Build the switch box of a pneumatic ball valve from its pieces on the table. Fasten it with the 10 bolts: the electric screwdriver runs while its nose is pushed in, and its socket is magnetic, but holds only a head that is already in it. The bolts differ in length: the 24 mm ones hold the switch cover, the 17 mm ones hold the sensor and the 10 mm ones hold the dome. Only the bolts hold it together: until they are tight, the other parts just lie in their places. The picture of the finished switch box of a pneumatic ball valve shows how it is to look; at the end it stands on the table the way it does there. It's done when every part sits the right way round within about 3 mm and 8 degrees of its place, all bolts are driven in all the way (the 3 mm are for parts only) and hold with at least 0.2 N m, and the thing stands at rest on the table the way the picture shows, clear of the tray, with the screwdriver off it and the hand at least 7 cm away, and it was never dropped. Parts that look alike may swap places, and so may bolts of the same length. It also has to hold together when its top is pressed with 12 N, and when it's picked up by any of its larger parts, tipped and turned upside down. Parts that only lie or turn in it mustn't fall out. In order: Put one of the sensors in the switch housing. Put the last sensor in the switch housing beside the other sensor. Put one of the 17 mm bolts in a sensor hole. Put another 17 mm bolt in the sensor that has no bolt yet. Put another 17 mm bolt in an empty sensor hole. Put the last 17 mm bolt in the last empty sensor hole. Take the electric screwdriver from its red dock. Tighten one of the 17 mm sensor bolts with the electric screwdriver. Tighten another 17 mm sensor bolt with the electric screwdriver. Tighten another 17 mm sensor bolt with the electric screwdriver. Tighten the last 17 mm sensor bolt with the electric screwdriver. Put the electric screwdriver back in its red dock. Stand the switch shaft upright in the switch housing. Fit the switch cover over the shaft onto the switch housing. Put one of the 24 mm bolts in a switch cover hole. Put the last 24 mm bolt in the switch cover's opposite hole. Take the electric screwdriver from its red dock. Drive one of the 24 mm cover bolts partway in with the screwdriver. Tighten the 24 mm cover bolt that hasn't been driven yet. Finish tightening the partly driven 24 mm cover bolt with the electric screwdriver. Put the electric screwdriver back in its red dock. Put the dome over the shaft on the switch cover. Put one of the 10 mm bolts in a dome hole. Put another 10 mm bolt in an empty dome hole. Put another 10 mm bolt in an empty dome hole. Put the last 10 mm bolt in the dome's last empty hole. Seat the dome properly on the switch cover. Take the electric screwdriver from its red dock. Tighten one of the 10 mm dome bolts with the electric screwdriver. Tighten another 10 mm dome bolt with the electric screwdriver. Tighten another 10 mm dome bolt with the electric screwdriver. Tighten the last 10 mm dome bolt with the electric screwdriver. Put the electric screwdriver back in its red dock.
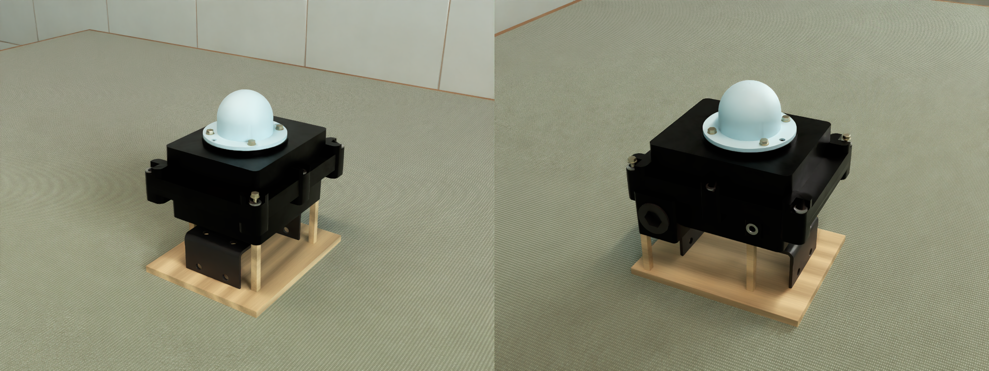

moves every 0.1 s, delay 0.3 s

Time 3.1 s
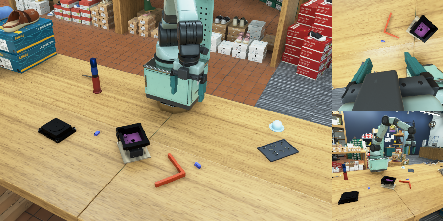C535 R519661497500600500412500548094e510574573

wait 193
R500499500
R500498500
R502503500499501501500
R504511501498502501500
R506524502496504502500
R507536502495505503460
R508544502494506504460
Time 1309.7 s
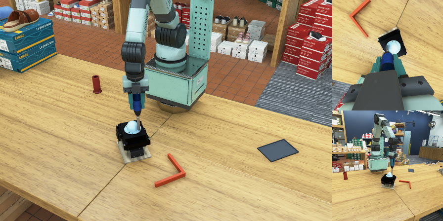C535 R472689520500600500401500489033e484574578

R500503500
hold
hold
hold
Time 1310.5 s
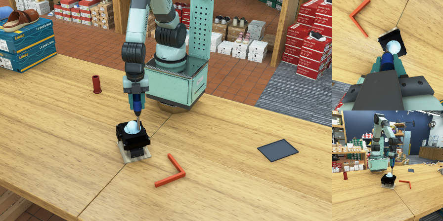C535 R472689520500600500401500489033e484574578

hold
hold
hold
R499503500
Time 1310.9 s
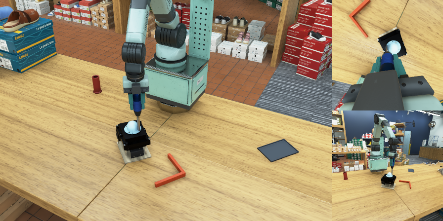C535 R472689520500600500401500489033e484574578

hold
hold
hold
hold
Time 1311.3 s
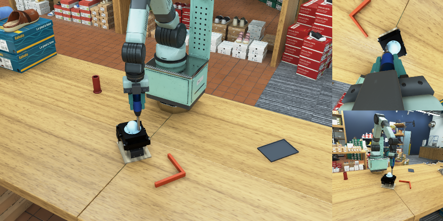C535 R472689520501600500401501488033e484574578

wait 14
R500501500
R500499500
R500496500
R500492500
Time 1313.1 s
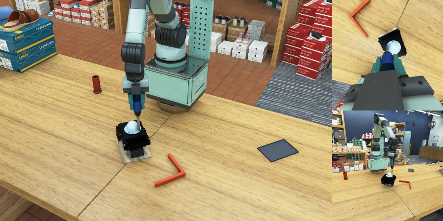C535 R472689520501600500401501489033e484574578

R504487497
R510485493
R516487490
R520491487
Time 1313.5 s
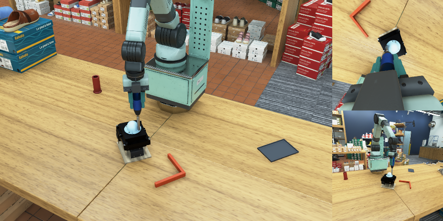C535 R472687520500600500401500489033e484573579

R520494488
R515496491
R509498495
R504499498
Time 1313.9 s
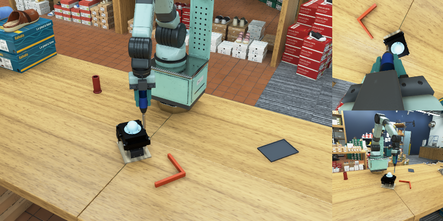C535 R479683516500600500401500489033e488573579

hold
hold
hold
hold
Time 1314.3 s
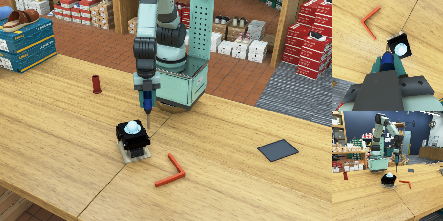C535 R482682514500600500401500489033e489573578

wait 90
R500502500
R501508500
R501515500
R501521500
R501520500
R501514500
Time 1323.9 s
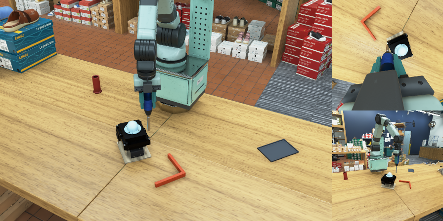C535 R483686514500600500401500489033e489574576

R500508500
R500505500
R500503500
R500502500
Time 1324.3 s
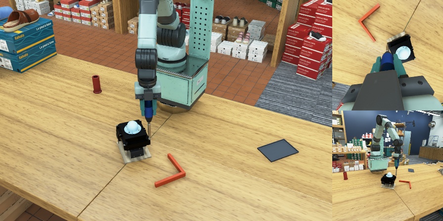C535 R483693514500600500401500489033e488577572

hold
hold
hold
hold
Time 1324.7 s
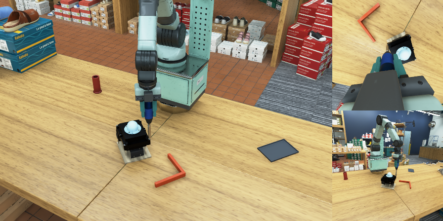C535 R483693514500600500401500489033e488577571

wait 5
R500502500
hold
R500503500
hold
hold
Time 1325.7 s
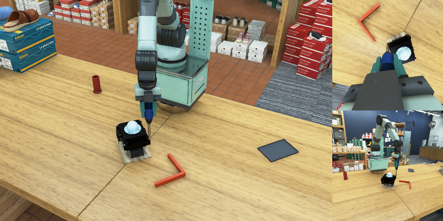C535 R483694514500600500401500489033e488577571

R500502500
R500503501
hold
R500503501
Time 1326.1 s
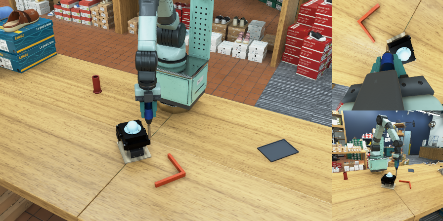C535 R483694513500600499401500489033e488577571

R500503501
R499503501
hold
R500503501
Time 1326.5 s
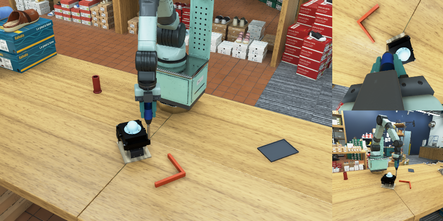C535 R482694513499600499401499489033e488577571

hold
R499503500
R499503500500501501500
hold
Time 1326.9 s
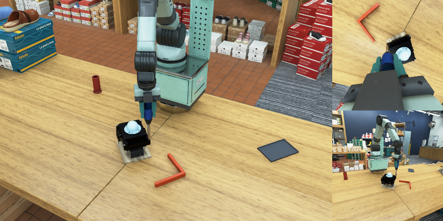C535 R482694513501600500401501488033e487578571

R499503500
hold
hold
hold
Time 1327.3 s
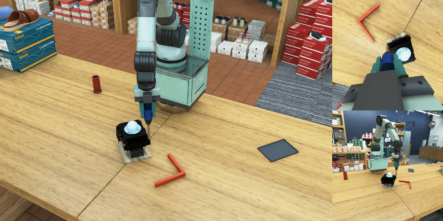C535 R482694513501600500401501489033e487578571

hold
Re505501497
hold
hold
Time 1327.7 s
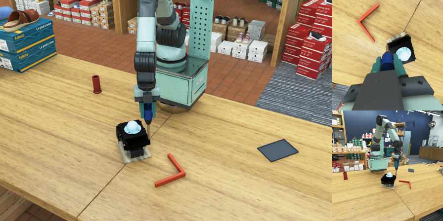C535 R482695513501600500401501489033e487578571

hold
hold
hold
hold
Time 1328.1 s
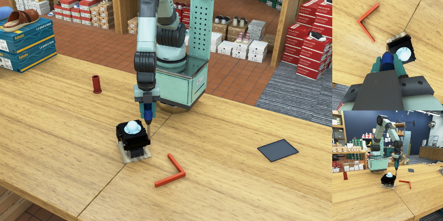C535 R482695513500600500401500489033e488578570

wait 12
R501500499501500502500
R503498498502500504500
R504498497503500506500
R504497497502500505500
R501494499
R498491500499500500500
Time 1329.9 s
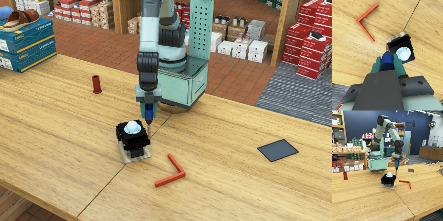C535 R484694513496600503401496489033e491578569

R497491501499500499500
R498491501
R498483502500502499500
R494475503500503499500
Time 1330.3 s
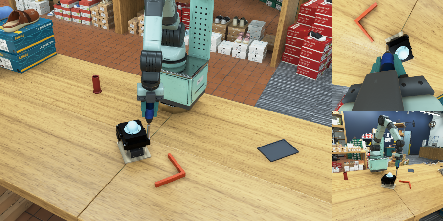C535 R483692512494600503401494489033e492577569

R488469507500505499500
R481468511500507499500
R474474515499508499500
R467482519499508499500
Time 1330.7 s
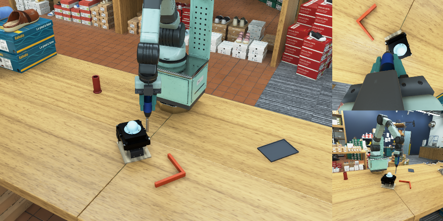C535 R480682514496600503400496494033e492573576

R460490524499509499500
R456497526499510499500
R458503526499509499500
R463507524499508499500
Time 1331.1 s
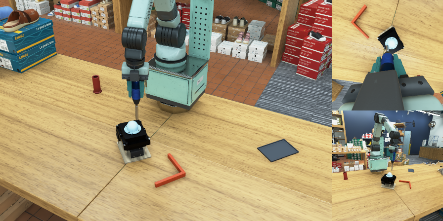C535 R467674522498600502400498506033e489569585

R470511520499508499500
R477514515500507499500
R487514509500504500500
R494511506500503500500
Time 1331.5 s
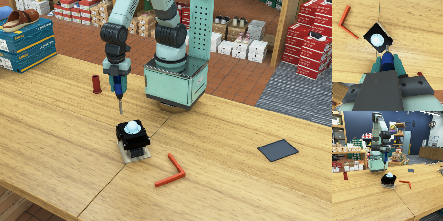C535 R452676532500600500402500518033e485569588

R498505503
hold
hold
hold
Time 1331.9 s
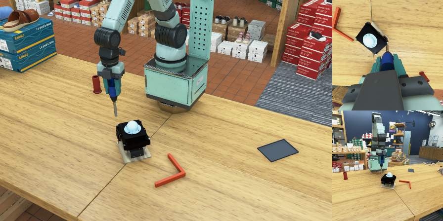C535 R447682536500600500403500524033e481570587

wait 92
R500503500
R500508500
R499515501
R498521501
R498520501
